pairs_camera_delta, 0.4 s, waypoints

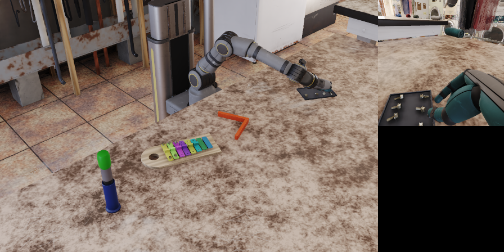R 575 -157 1781, 26 24 93, 94 16 -31, 5, tips 12 27 105, 13 51 105, 5 37 62. Base. Camera 967, -3 -82 -58

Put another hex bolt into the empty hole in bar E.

position x=+15 y=+12 z=+30 rotation rx=+19.3 ry=+2.5 rz=-11.4 thumb thumb_x=+0 thumb_y=+0 thumb_z=+0 index index_x=+0 index_y=+0 index_z=+0 middle middle_x=+0 middle_y=+0 middle_z=+0 | base forward=+0 left=+0 turn_left=+0.0
